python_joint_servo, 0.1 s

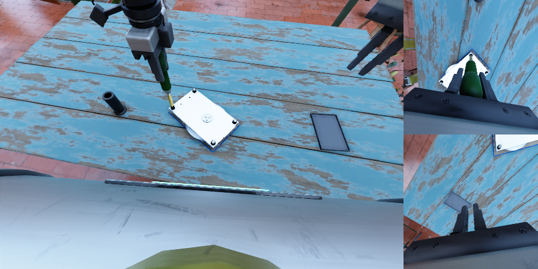R joints 84 66 -63 114 96 -111 89, 381 -299 1033, 0 0 -100, 65 76 0, 13. L joints 105 38 -104 107 100 -82 -29, 419 133 959, 0 -1 -100, 100 -9 0, 34. Torso joints 391. Base. Head 4 64. Camera 101 4 1242, 44 3 -90, 7 -100 0
right.servo_j([1.464, 1.152, -1.103, 1.987, 1.682, -1.930, 1.546])
right.gripper.move(0.013)
left.servo_j([1.825, 0.666, -1.807, 1.868, 1.743, -1.433, -0.500])
left.gripper.move(0.034)
torso.move(0.391)
base.move(0.000, 0.000, 0.000)
head.move(0.070, 1.118)

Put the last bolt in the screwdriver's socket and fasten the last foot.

right.servo_j([1.464, 1.150, -1.103, 1.984, 1.682, -1.931, 1.546])
left.servo_j([1.819, 0.669, -1.811, 1.872, 1.734, -1.423, -0.499])
left.gripper.move(0.000)
